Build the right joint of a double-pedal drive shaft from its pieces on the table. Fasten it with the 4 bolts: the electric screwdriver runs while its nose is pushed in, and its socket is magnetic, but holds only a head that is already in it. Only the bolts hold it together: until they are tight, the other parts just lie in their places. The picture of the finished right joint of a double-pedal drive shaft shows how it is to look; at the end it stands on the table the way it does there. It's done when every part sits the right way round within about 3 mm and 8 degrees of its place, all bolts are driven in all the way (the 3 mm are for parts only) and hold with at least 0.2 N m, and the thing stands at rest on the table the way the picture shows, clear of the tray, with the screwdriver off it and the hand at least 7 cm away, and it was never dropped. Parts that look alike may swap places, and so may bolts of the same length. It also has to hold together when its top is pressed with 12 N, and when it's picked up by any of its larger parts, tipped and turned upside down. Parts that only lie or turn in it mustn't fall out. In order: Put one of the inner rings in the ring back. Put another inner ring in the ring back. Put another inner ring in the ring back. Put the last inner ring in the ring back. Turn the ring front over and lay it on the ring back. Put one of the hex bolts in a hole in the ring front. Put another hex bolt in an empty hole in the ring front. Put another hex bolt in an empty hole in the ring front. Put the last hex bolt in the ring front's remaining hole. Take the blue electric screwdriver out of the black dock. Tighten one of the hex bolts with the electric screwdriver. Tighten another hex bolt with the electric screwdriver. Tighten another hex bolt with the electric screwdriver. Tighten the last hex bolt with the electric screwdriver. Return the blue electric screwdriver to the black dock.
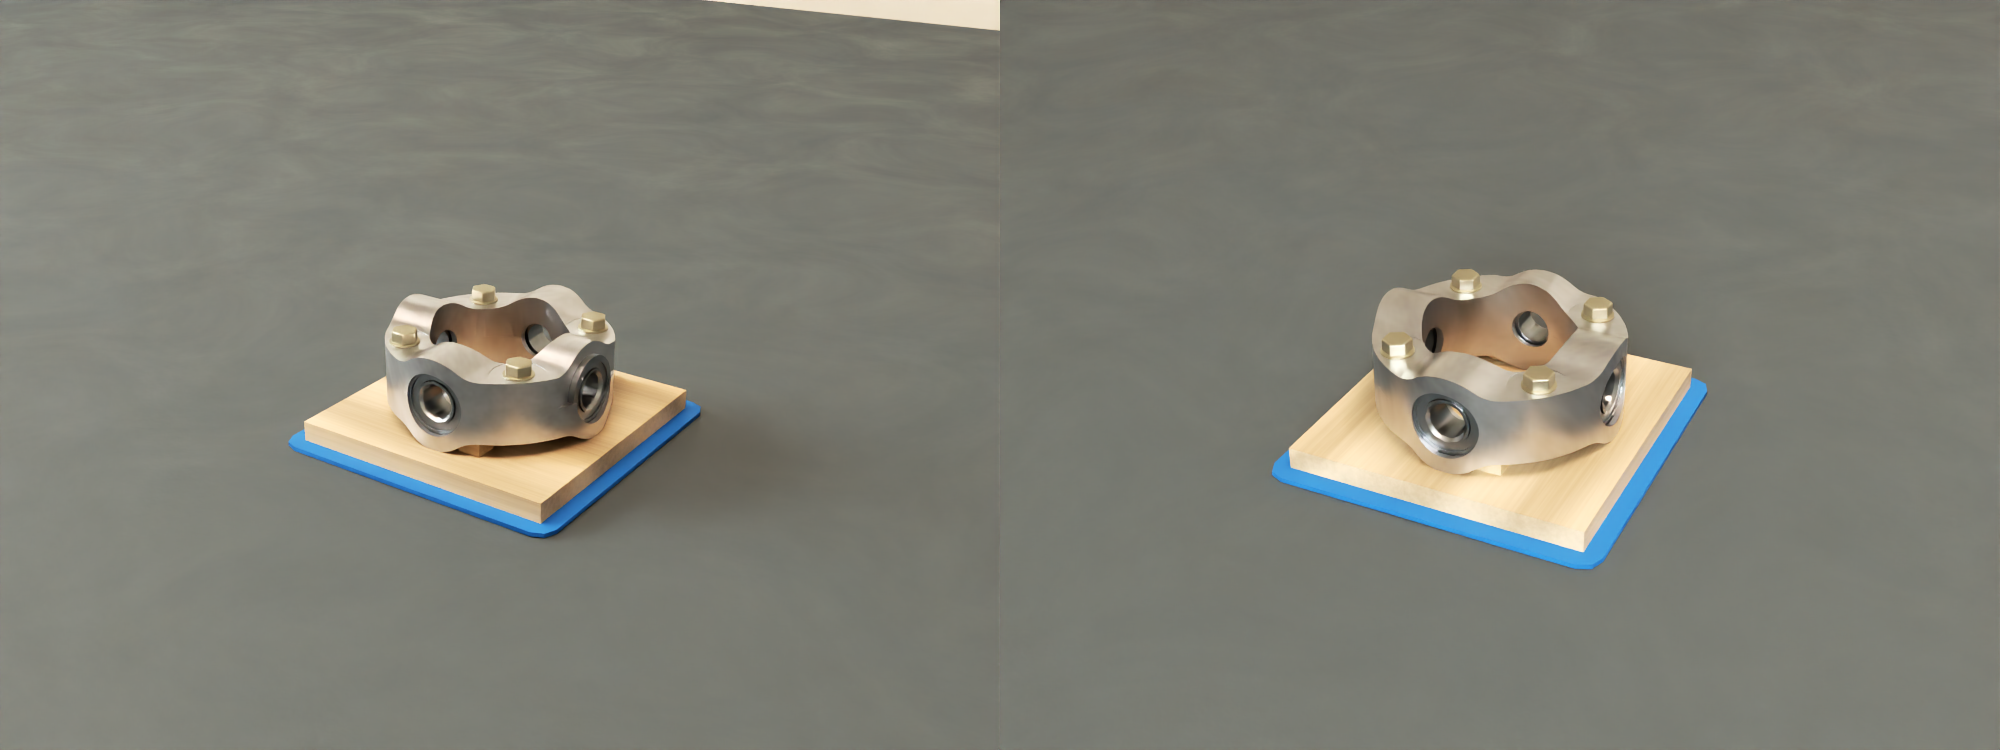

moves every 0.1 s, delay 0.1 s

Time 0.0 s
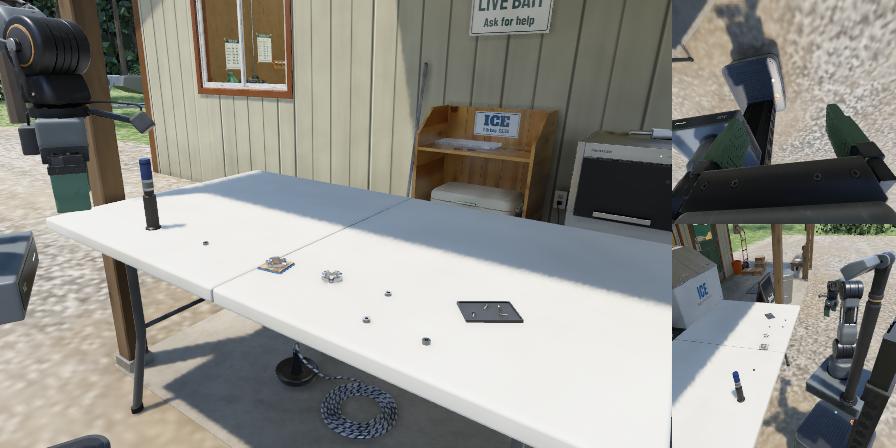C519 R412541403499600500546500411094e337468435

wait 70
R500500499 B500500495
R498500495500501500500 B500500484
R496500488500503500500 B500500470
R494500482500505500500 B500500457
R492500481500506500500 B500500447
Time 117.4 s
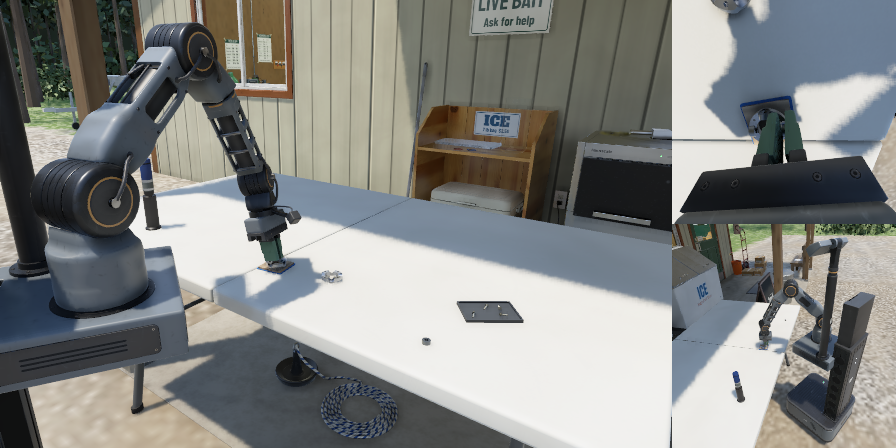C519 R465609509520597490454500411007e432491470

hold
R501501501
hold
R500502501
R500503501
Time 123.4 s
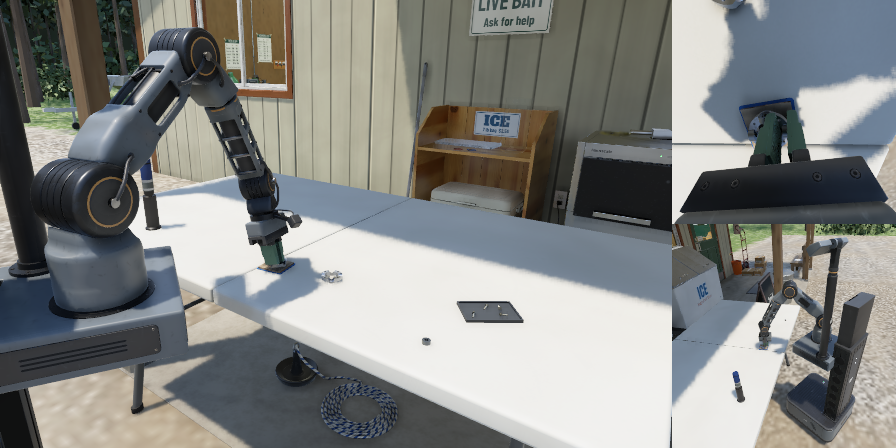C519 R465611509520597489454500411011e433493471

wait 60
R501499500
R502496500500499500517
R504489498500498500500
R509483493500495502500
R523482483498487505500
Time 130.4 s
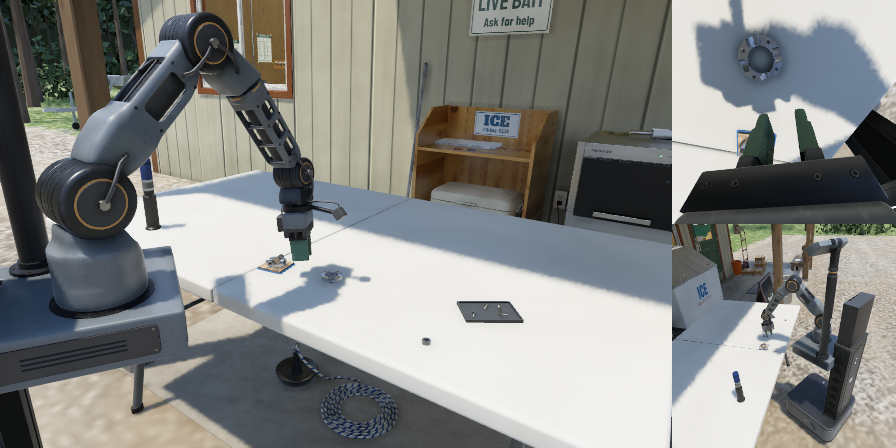C519 R485602494507599492494492400028e442488460

R541501467504472508500
R541502467505472507500
R542503466507471505500
R542504466509470503500
R541503467511469500500
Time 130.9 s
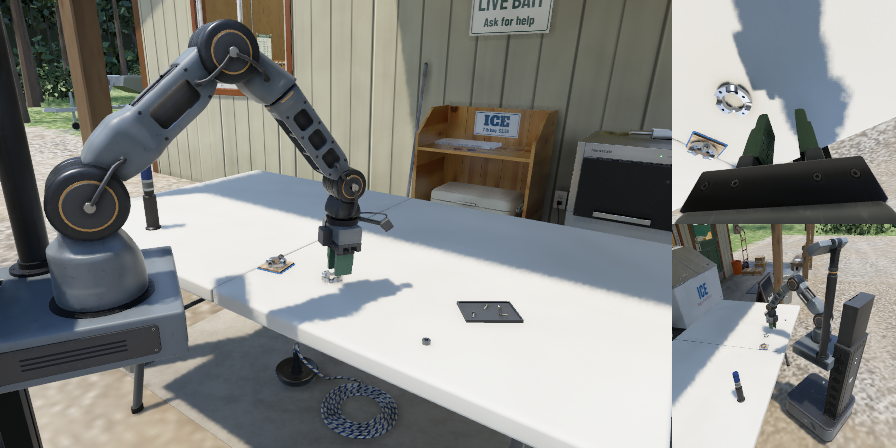C519 R509603475495600504549506413028e458493446

R541503467512469498500
R542504467512469495500
R541506469512469493500
R539507471511469491500
R538509471511470489500
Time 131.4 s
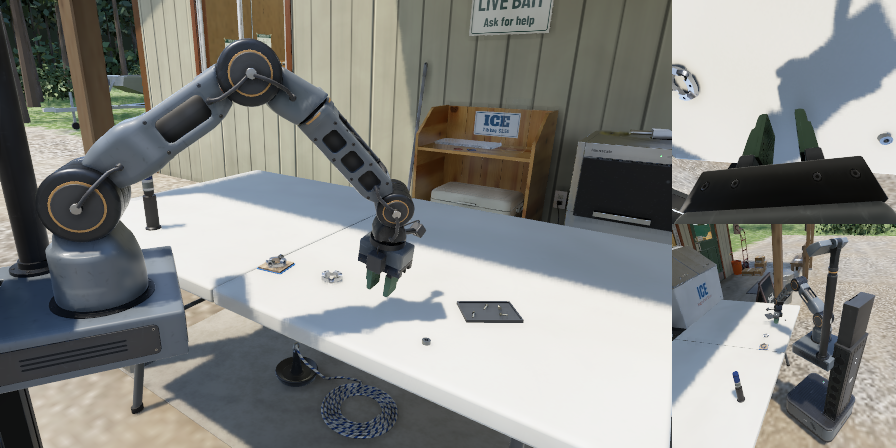C519 R528605461495597522585516449028e467499436

R537511472510471487500
R534513474509473486500
R525513481507480489500
R515512488504488493500
R507508495502494496500
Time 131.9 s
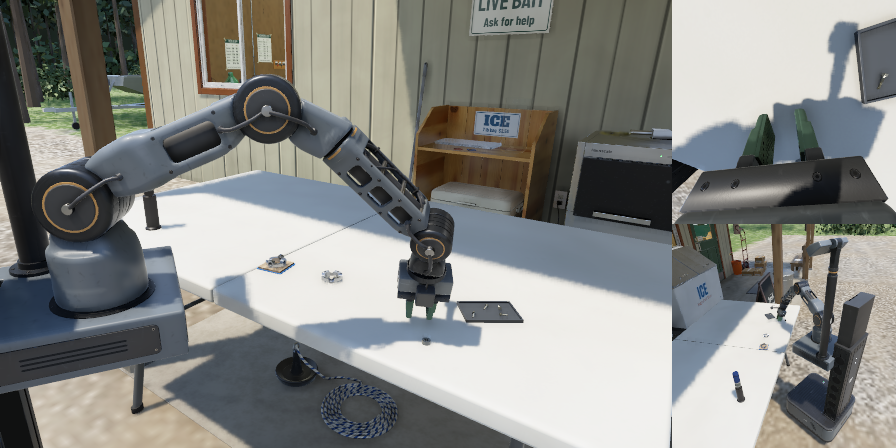C519 R544611448500593536600502492028e476511426

R503505499
hold
hold
hold
hold
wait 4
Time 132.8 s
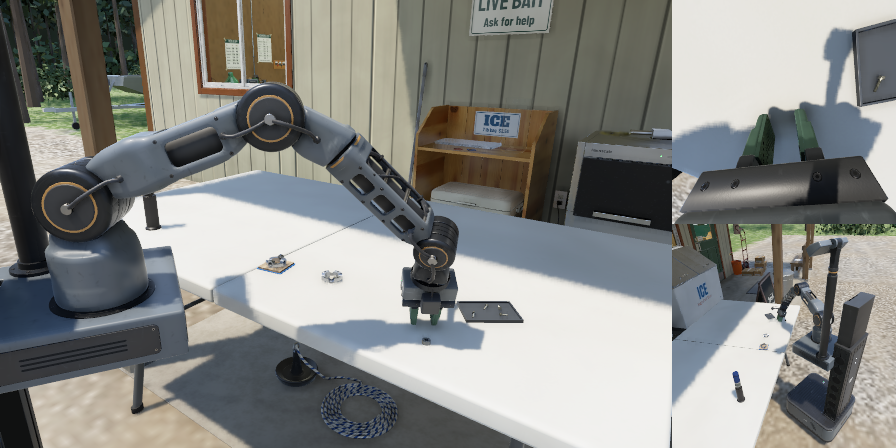C519 R545613448502593537600500496028e478514424

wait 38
R500499498499500500500
R500499496498500500500
R500498492493500501500
R499497489488500501500
R499496488483500501500
R499495488479500501500
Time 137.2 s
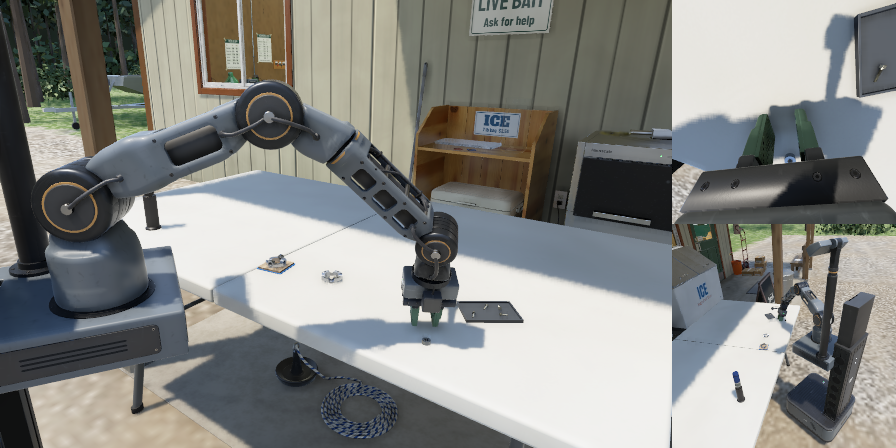C519 R545612445501596528600501495028e477513425

R499495488475500501500
R499496489474500502500
R500497491474500502500
R500498492474500501500
R499497492473500501500
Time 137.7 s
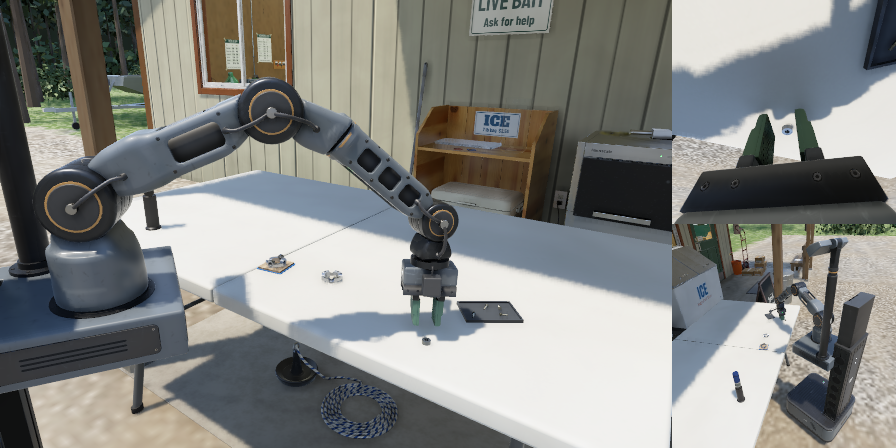C519 R545610438498598482600501495028e476514434

R499497492473500501500
R499498492473500501500
R499499492473500501500
R499500493473500502500
R499500493474500502500
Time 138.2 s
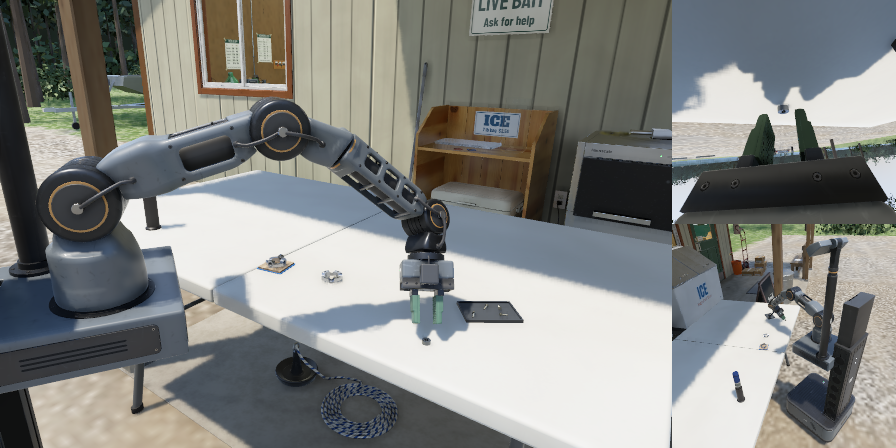C519 R544609434497582443600500495028e478522442

R499502493475500501500
R498503492475500501500
R498505491481500501500
R499506491488500501500
R499505492494500501500
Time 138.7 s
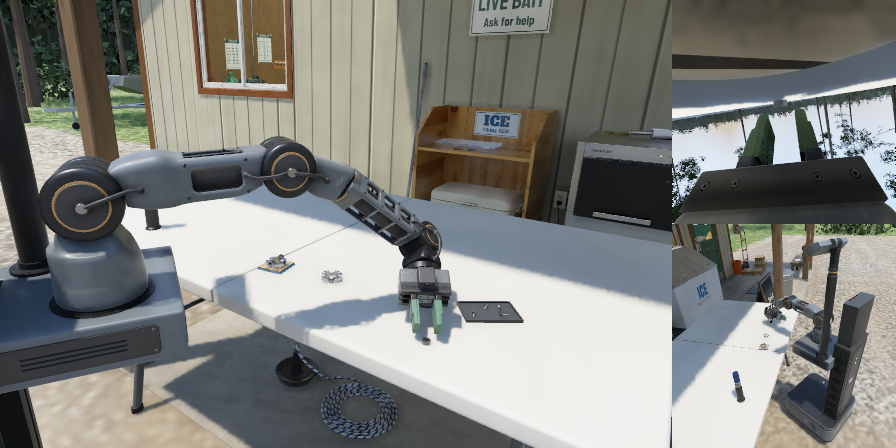C519 R544610430495551414600500495028e479539448

R499505494497500501497
hold
hold
R500501500
R500501500500500500497
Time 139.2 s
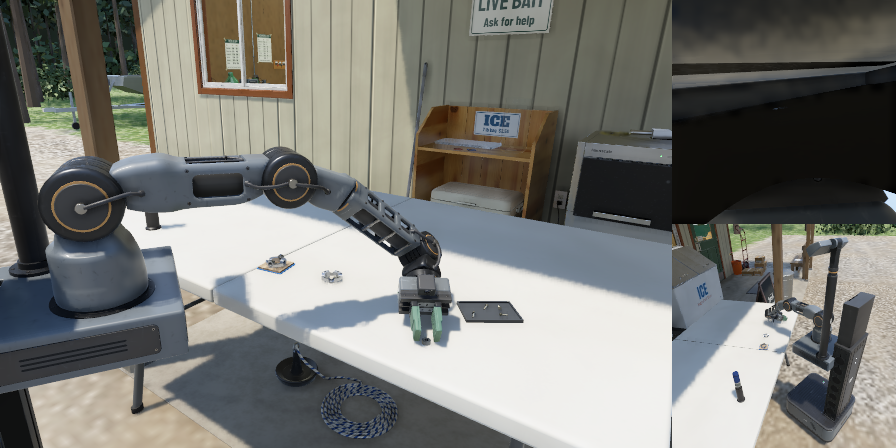C519 R544611428495546411600501495025e479543447

hold
R500500500500500500497
hold
R500500500501500500497
hold
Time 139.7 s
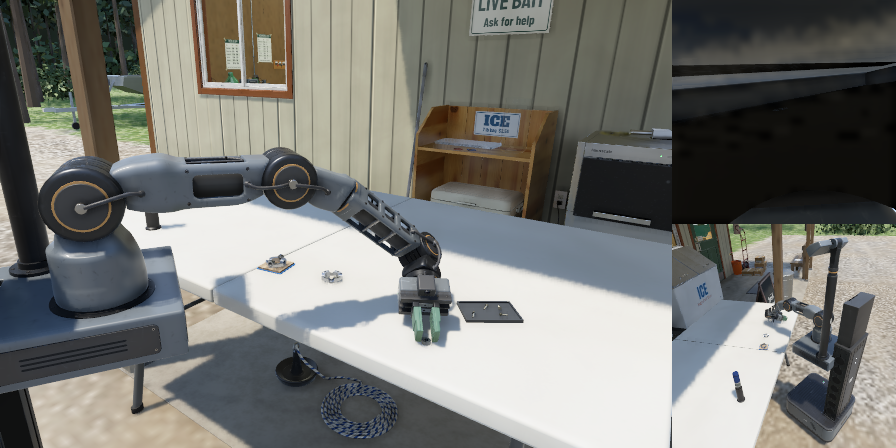C519 R544612428495546411600501495017e479543447

R500499500500500500497
hold
R500500500
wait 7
R500500500502500500500
R500499500506500499500
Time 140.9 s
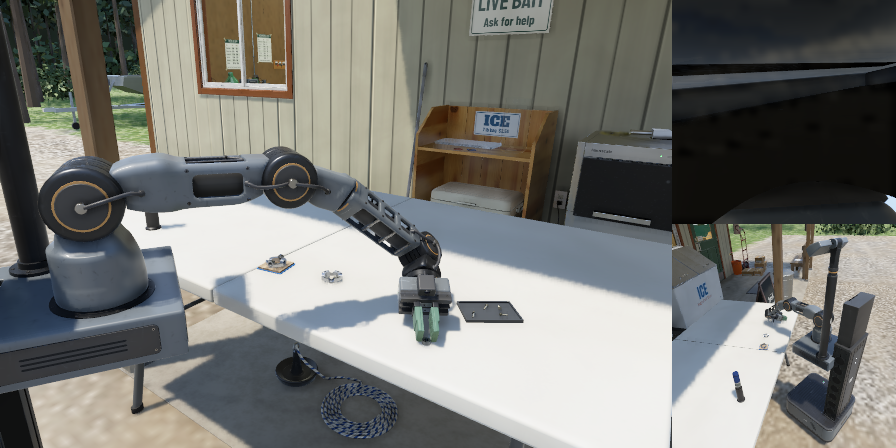C519 R544612428495546411600501495016e479543447

R500499499512500499500
R501499498517500499500
R501499498520500499500
R500499498522500499500
R500499498523500499500
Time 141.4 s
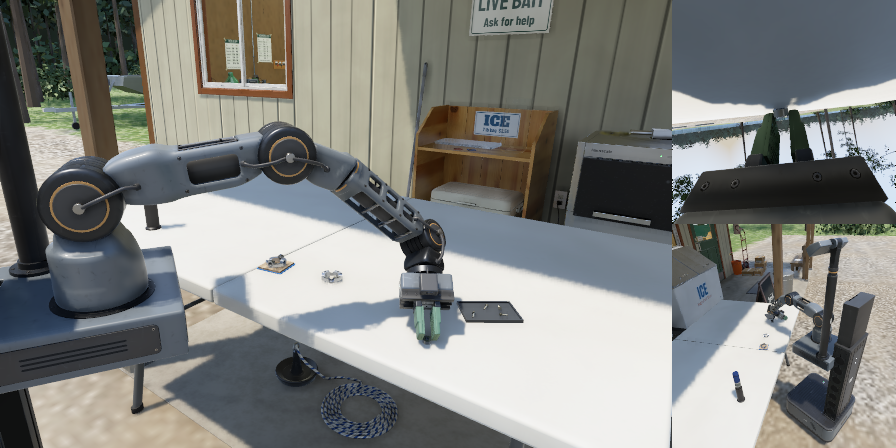C519 R544611427496568427600501495016e479531444

R500500497523500499500
R500501498523500499500
R500501498523500498500
R501502498522500498500
R500503498522500499500
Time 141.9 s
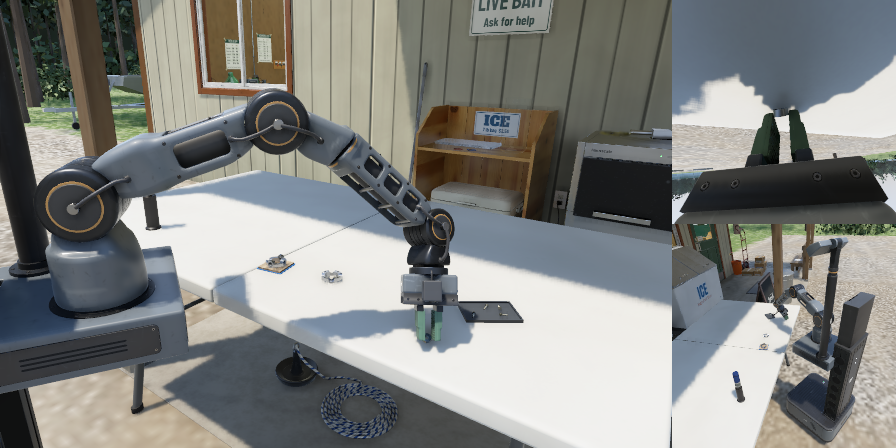C519 R544612426498592460600500495016e478517434

R500504499522500499500
R500503500523500499500
R501503499523500499500
R500503499522500499500
R500503500517500499500
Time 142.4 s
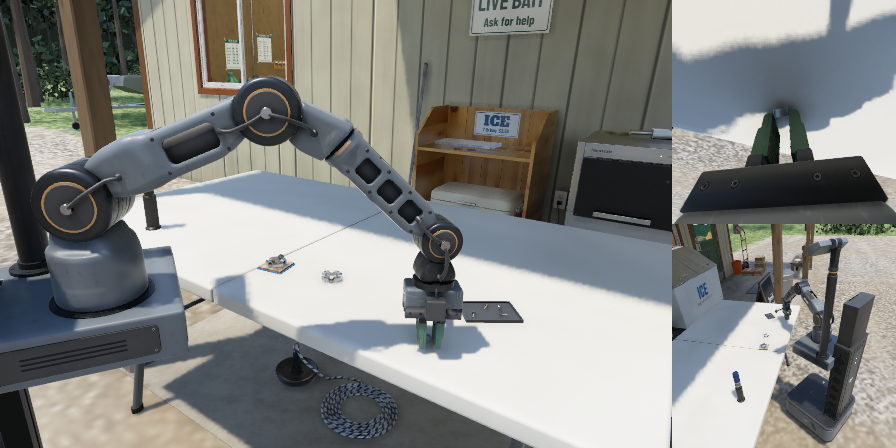C519 R544614426500600503600500496016e477512422

R500502500512500499500
R500502500507500500500
R500502500
R500502500
R500502499
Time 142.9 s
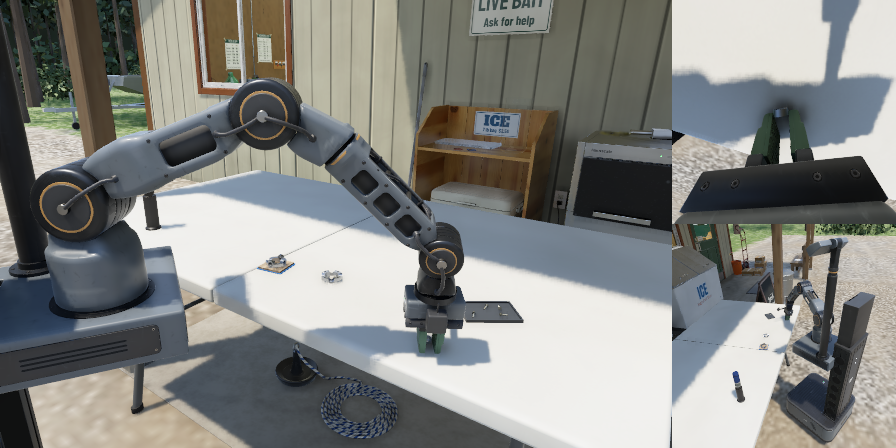C519 R544615426500599515600500495016e477513419

R500502498499500500500
R499502498498500500500
R499502498497500500500
R499502498497500501500
R499502498497500501500
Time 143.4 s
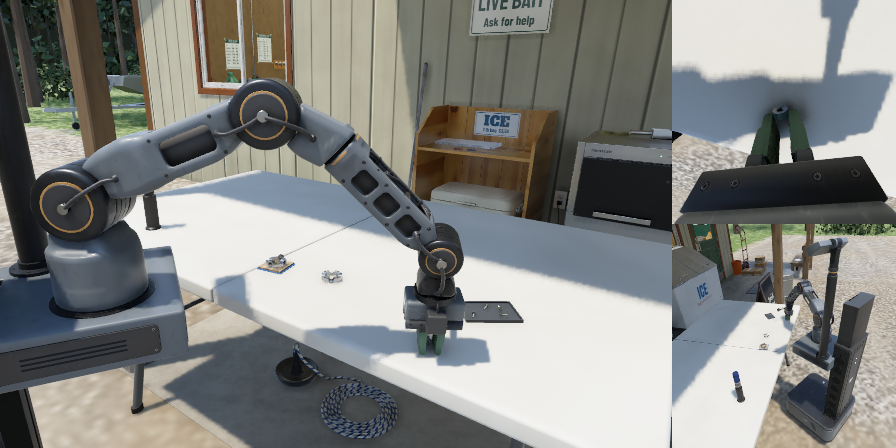C519 R544615425500599512600500495016e477513419

hold
hold
R500501500500500500500
hold
hold
R500501500500500500512
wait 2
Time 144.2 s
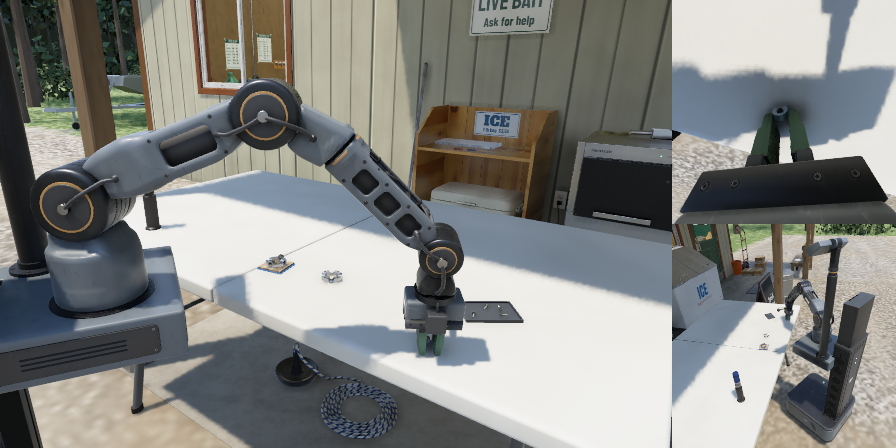C519 R544616425500599511600500495016e477513419

hold
hold
hold
R500500500500501500500
R499500501500505500500
R498500502500510500500
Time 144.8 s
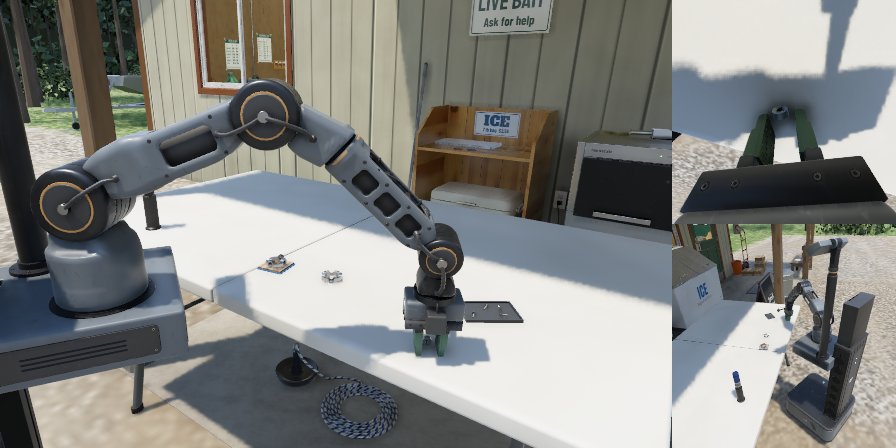C519 R543616425500599511600500493028e477513419

R498499504501519500500
R498498505502526500500
R499498506503531499500
R500498506503534499500
R502498506502535499500
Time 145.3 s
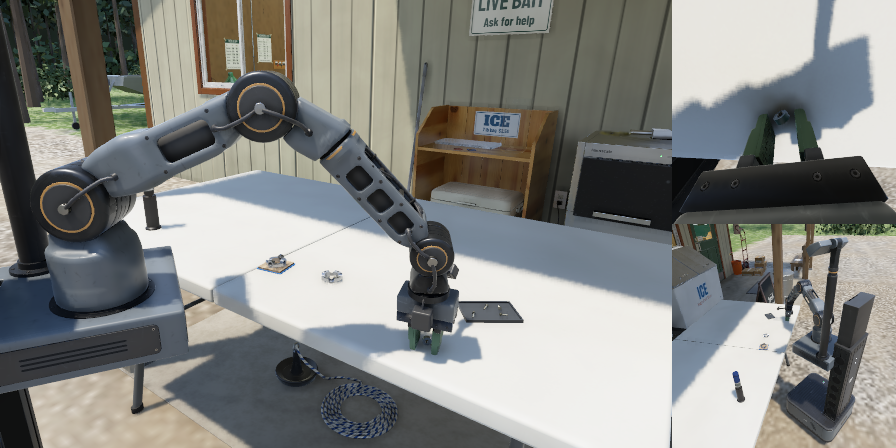C519 R543615427507599512585500448028e476509420

R503498506502535498500
R504498505502535498500
R505497504502535498500
R505497502501535498500
R506497501501534498500
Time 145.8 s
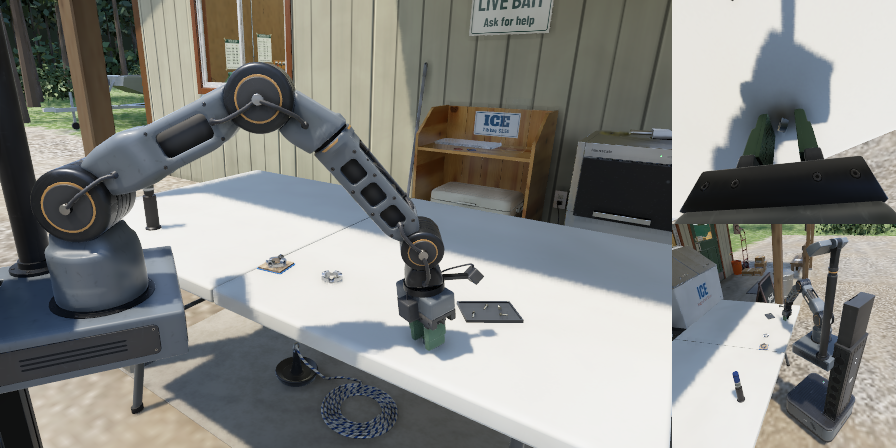C519 R545614429516598508544500410028e475507422

R506497500501532498500
R506498499501528498500
R504498498500519498500
R502499498500512499500
hold
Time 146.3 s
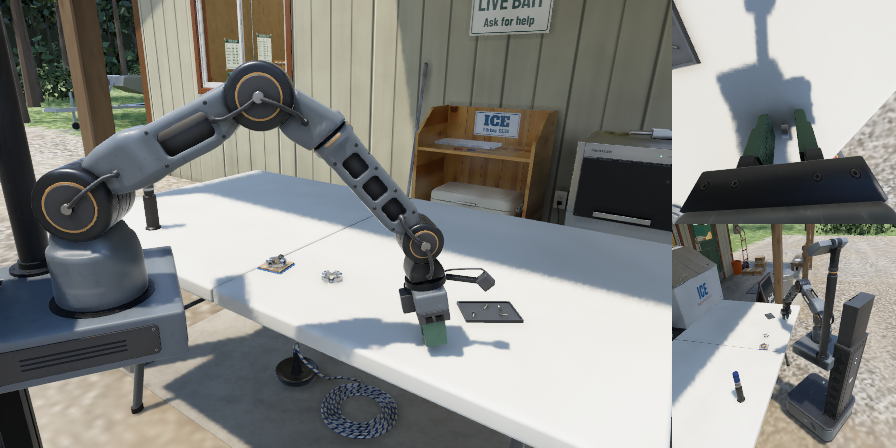C519 R547613429521598499497500400028e474507424

hold
R500500500500500500500
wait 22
R499500500
R498500501500500500497
hold
R499500500
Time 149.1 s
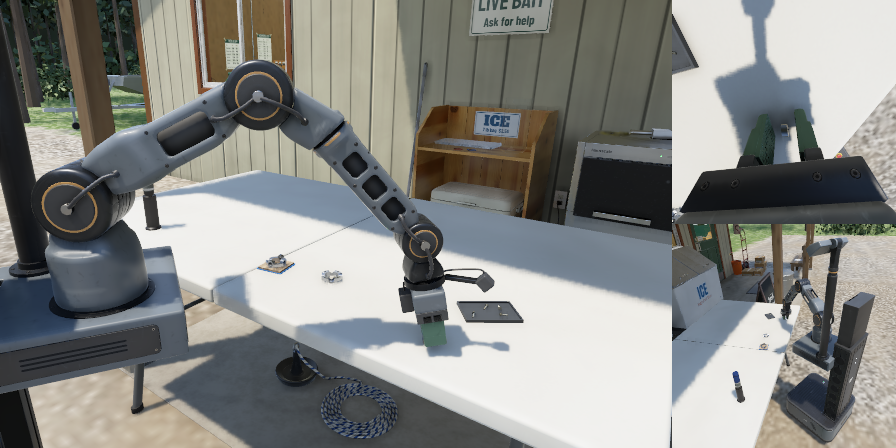C519 R547613429521598499495500400028e474507425

hold
R500500500500500500497
R500500500
R500500500500500500497
hold
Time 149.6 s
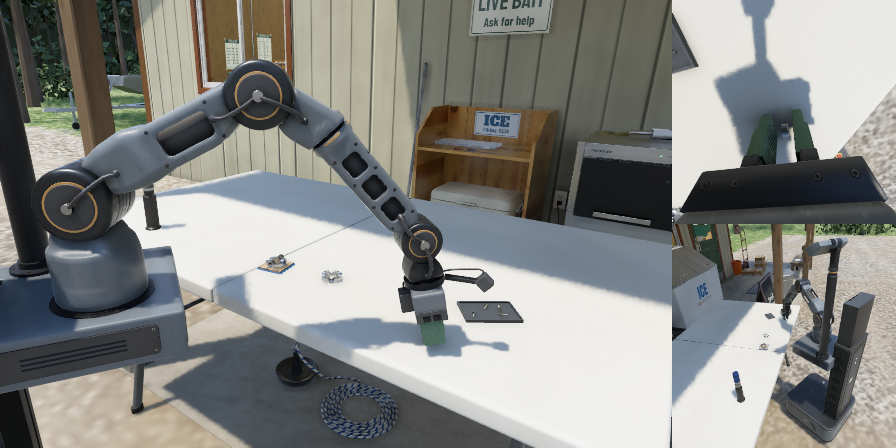C519 R547613429521598499495500400019e474507425

R500500500500500500497
hold
R500500500500500500497
hold
R500500500500500500497
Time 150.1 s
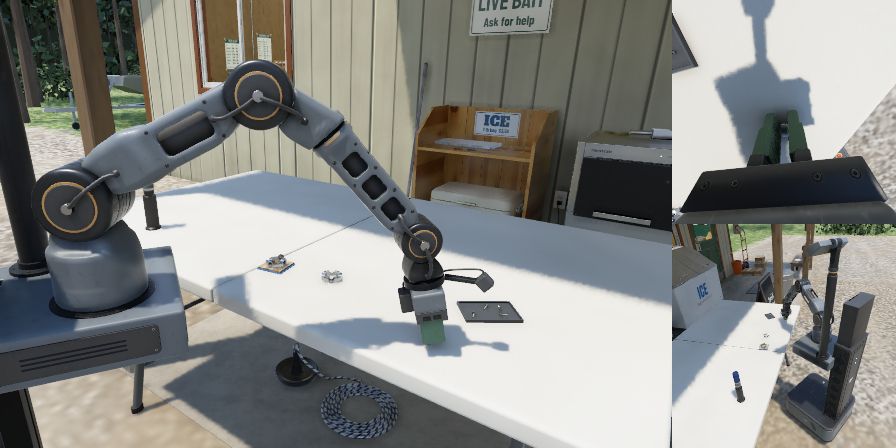C519 R547613429521598499495500400013e474507425

hold
R500500500500500500497
hold
hold
hold
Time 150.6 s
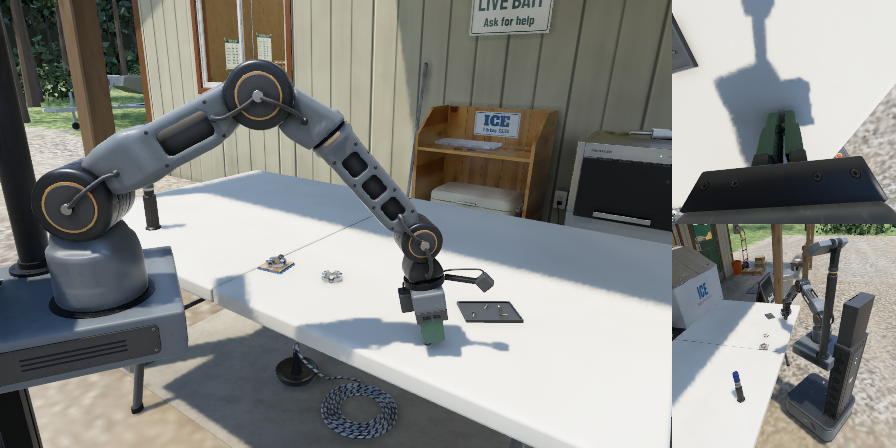C519 R547613429521598499495500400007e474507425

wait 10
R500498500
R499495500
R499488501
R496482504500498500500
R487476514500495500500
R476473525500491500500
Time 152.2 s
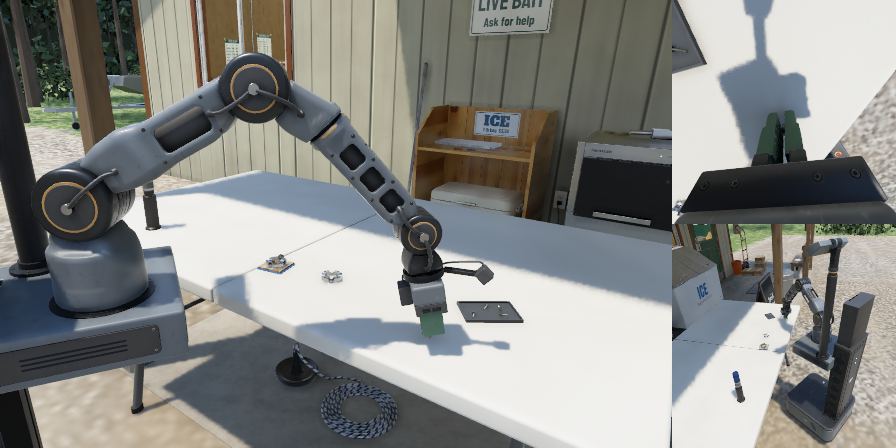C519 R546607430522598500497500400007e470501425

R469476533500488500500
R467482536500487500500
R465487537500487500500
R464489537500487500500
R464491538500487501500
